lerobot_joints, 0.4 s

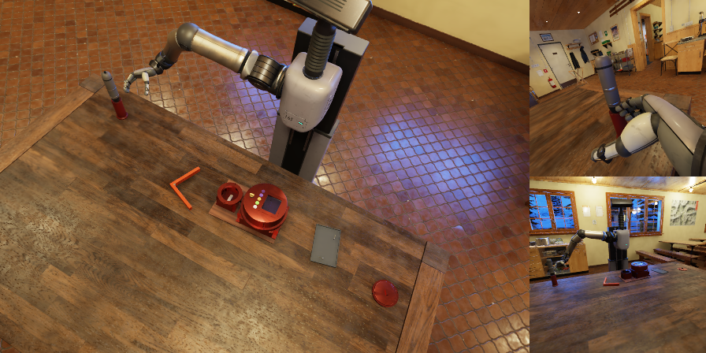R joints 149 73 -81 75 110 -79 -69, 206 -655 129, 85 28 -44, 32 -95 1, 70, tips 13 -2 105, 17 80 106, 4 81 106, -10 81 102. Torso joints 754. Base. Camera 906 182 1168, -50 -16 -85, -46 88 10
{"j1.pos": 148.7, "j2.pos": 72.6, "j3.pos": -81.1, "j4.pos": 75.2, "j5.pos": 110.4, "j6.pos": -79.4, "j7.pos": -69.0, "grip.pos": 87, "thumb_x.pos": 12.7, "thumb_y.pos": -2.4, "thumb_z.pos": 104.8, "index_x.pos": 17.4, "index_y.pos": 80.3, "index_z.pos": 105.6, "middle_x.pos": 3.7, "middle_y.pos": 80.6, "middle_z.pos": 105.7, "ring_x.pos": -10.4, "ring_y.pos": 80.7, "ring_z.pos": 102.5, "t1.pos": 754.5, "forward.pos": 0.0, "left.pos": 0.0, "turn_left.pos": 0.0}

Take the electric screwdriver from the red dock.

{"j1.pos": 150.6, "j2.pos": 74.7, "j3.pos": -77.5, "j4.pos": 73.0, "j5.pos": 123.4, "j6.pos": -73.5, "j7.pos": -63.7, "grip.pos": 87, "thumb_x.pos": 12.8, "thumb_y.pos": -2.3, "thumb_z.pos": 104.9, "index_x.pos": 17.4, "index_y.pos": 79.9, "index_z.pos": 105.6, "middle_x.pos": 3.7, "middle_y.pos": 80.8, "middle_z.pos": 105.7, "ring_x.pos": -10.3, "ring_y.pos": 80.8, "ring_z.pos": 102.4, "t1.pos": 753.2, "forward.pos": -0.1, "left.pos": -0.1, "turn_left.pos": 0.0}
